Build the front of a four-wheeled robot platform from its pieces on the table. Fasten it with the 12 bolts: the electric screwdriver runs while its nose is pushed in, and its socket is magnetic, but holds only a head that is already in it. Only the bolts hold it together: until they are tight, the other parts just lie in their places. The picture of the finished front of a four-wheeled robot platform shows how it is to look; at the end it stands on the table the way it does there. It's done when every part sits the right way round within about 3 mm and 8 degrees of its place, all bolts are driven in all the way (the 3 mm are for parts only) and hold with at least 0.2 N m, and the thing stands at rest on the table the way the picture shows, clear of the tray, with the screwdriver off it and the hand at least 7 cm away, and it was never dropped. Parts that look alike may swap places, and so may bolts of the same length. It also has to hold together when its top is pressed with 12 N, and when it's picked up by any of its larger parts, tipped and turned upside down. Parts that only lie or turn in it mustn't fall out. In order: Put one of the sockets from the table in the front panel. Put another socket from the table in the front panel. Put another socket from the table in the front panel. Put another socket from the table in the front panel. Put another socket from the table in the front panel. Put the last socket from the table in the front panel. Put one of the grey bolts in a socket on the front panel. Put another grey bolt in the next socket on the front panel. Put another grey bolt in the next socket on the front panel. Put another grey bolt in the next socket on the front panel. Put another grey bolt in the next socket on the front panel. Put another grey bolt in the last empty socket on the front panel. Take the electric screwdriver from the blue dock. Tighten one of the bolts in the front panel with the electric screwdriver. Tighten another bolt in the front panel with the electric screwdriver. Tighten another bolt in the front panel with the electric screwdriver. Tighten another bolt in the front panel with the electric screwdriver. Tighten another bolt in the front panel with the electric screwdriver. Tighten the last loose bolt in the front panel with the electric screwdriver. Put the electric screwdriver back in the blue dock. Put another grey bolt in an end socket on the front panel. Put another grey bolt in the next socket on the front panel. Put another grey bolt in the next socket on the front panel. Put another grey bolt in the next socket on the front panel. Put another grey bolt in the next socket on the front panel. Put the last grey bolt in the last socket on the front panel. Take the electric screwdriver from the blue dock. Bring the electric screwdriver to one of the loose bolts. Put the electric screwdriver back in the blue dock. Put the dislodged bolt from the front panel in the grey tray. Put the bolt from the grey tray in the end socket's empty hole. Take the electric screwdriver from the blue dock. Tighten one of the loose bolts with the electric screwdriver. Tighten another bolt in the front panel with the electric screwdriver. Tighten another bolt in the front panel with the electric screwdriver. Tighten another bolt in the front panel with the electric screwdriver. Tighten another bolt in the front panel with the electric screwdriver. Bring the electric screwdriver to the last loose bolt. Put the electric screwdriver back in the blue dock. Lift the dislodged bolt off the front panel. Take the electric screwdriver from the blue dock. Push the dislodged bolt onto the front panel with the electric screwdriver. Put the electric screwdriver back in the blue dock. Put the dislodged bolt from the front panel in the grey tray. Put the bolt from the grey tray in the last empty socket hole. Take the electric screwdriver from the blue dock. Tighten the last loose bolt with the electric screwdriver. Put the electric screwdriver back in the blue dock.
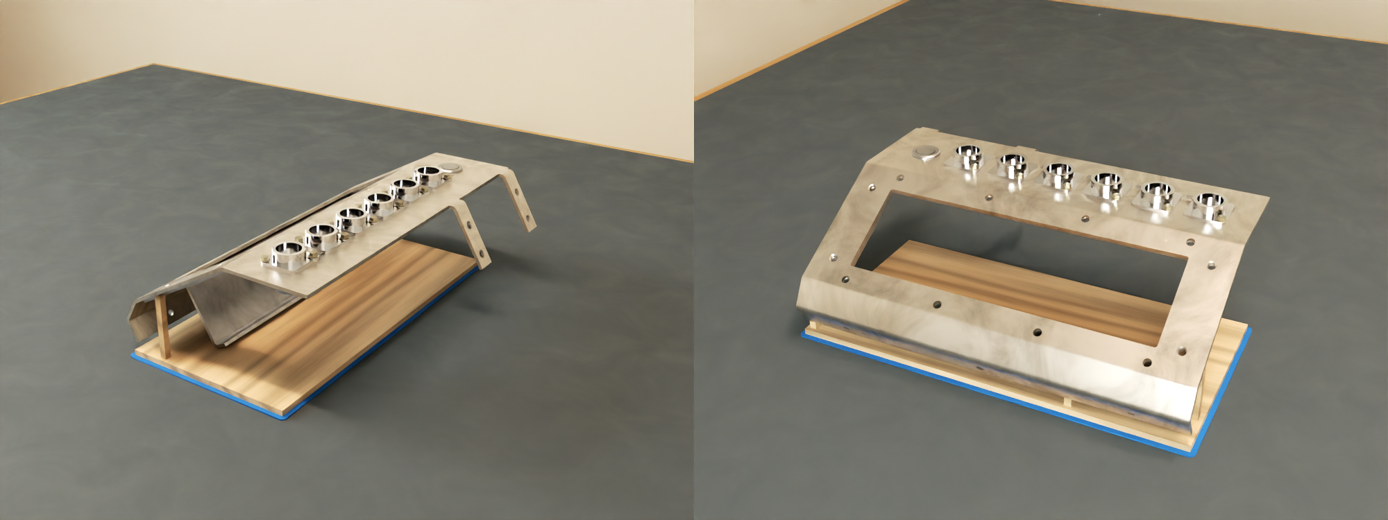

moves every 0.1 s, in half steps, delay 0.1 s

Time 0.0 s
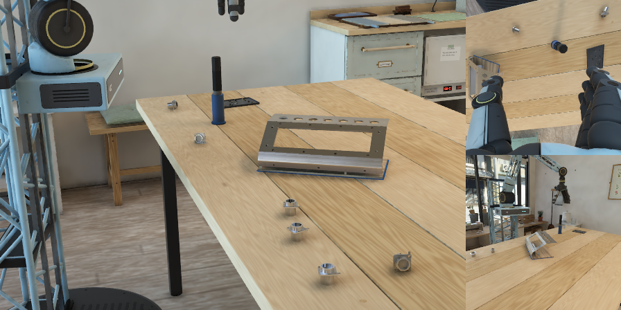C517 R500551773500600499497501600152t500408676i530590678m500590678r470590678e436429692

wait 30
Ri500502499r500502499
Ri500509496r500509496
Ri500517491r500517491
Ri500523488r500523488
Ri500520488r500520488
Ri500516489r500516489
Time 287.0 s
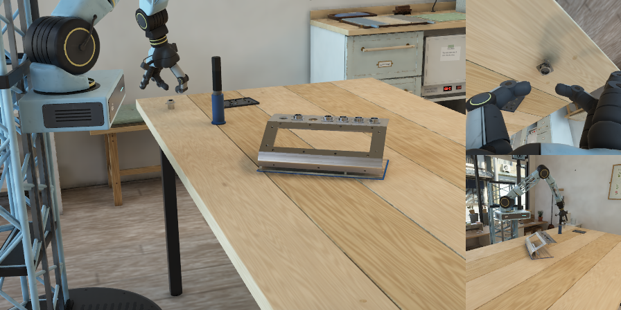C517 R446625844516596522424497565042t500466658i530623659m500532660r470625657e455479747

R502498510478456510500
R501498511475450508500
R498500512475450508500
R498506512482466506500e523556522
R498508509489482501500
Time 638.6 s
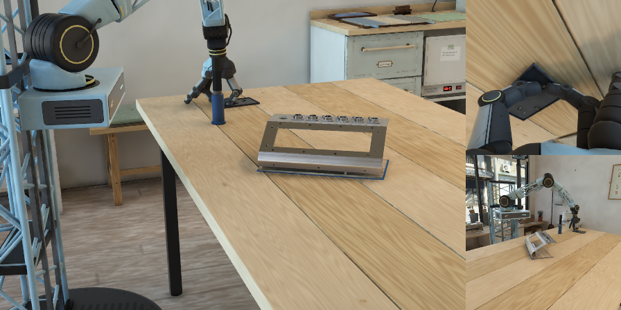C517 R489640848505599511410499544006t500484658i530624657m500513660r470625657e472500750

hold
Rt500501500
Rt500504500m500496501
Rt500505500
Rt500505500m500495500
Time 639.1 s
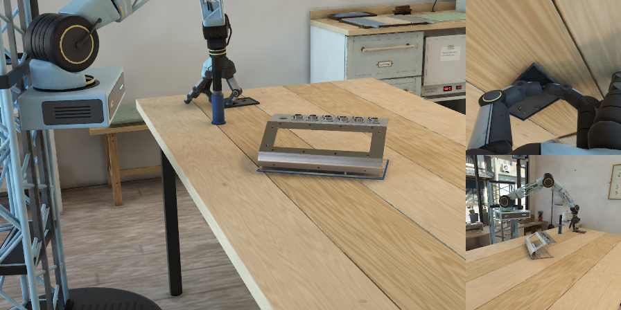C517 R489640848505599511410499544002t500486658i530624657m500511660r470625657e472500750

Rt500505500m500496500
Rt500500499i500498502m500497498r500499501
Ri500495504r500497503
Ri500494505r500496504
Rr500496504
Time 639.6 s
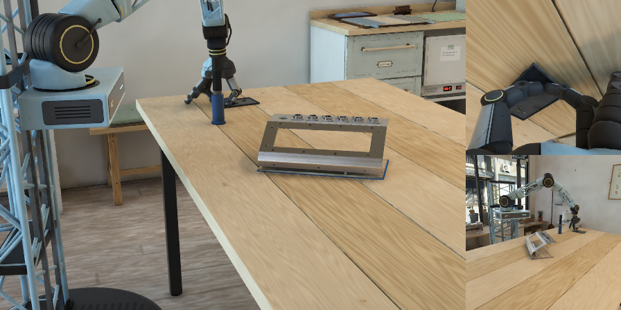C517 R489640848505599511410499544000t500487658i530621660m500510660r470623658e472500750

Ri500495504m500498499
Ri500495504r500498502
hold
hold
hold
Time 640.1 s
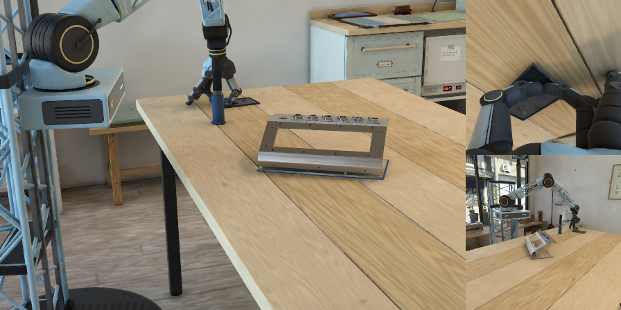C517 R489640848504599511410499544000t500487658i530618663m500509660r470619662e472500750

hold
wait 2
R500492500499494502500
R502484501495484503500
R502482507485464508500
R497486516477446512500
